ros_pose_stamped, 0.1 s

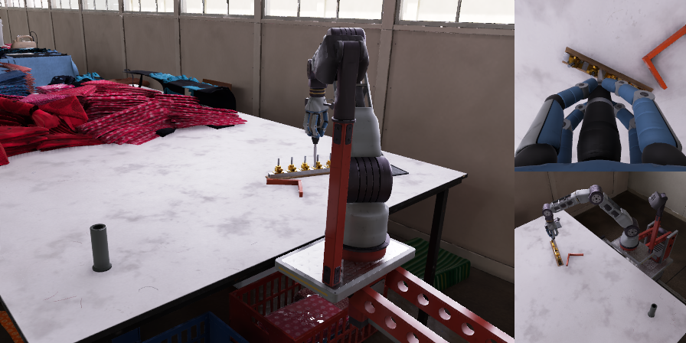R 831 -393 174, 0 -3 -100, -12 99 -3, 5, tips 19 -11 146, 18 10 145, -18 10 145, -18 -12 146. Base. Camera -369 975 635, 71 -63 -33, -66 -75 2
pose: {position: {x: 0.8308, y: -0.3932, z: 0.1735}, orientation: {x: 0.060, y: -0.998, z: 0.014, w: 0.001}}
gripper: {position: 0.0048}
thumb: {thumb_x: 0.0187, thumb_y: -0.0106, thumb_z: 0.1457}
index: {index_x: 0.0184, index_y: 0.0101, index_z: 0.1453}
middle: {middle_x: -0.0184, middle_y: 0.0104, middle_z: 0.1454}
ring: {ring_x: -0.0184, ring_y: -0.0116, ring_z: 0.1457}
base: {forward: 0.0000, left: 0.0000, turn_left: 0.000}

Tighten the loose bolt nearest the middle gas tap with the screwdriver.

pose: {position: {x: 0.8302, y: -0.3939, z: 0.1725}, orientation: {x: 0.060, y: -0.998, z: 0.013, w: 0.000}}
gripper: {position: 0.0000}
thumb: {thumb_x: 0.0157, thumb_y: 0.0051, thumb_z: 0.1379}
index: {index_x: 0.0264, index_y: -0.0119, index_z: 0.1334}
middle: {middle_x: -0.0104, middle_y: -0.0126, middle_z: 0.1324}
ring: {ring_x: -0.0104, ring_y: 0.0123, ring_z: 0.1328}
